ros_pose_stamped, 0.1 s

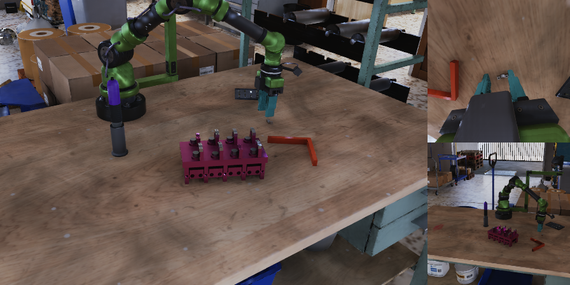R 338 366 57, 0 -4 -100, -98 20 0, 40. Camera 1270 -463 631, -72 49 -49, 55 84 2
pose: {position: {x: 0.3379, y: 0.3663, z: 0.0569}, orientation: {x: 0.633, y: -0.774, z: 0.016, w: 0.015}}
gripper: {position: 0.0400}

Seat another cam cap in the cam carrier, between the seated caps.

pose: {position: {x: 0.3340, y: 0.3745, z: 0.0429}, orientation: {x: 0.630, y: -0.777, z: 0.000, w: -0.001}}
